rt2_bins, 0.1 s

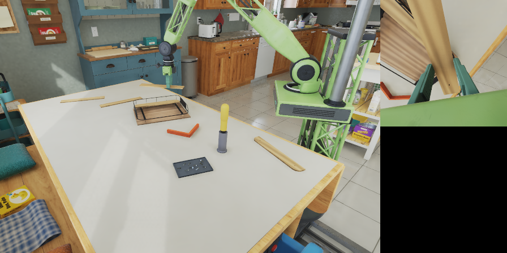R 828 -49 135, 1 0 -100, 7 -100 0, 44. Base. Camera 308 1310 600, 24 -85 -47, -96 -27 -1

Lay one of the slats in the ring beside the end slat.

0 128 128 128 128 128 128 172 124 132 128
